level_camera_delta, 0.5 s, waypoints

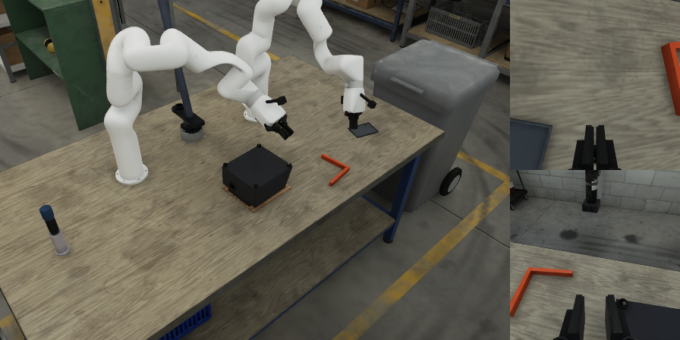R 123 956 1336, 69 49 -53, -60 -2 -80, 19. L 436 1084 1579, 4 87 -49, -76 -29 -58, 2. Camera 1172, 1 65 76, 100 -1 0

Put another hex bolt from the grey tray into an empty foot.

R483465548497483489498 L409456431507505539499
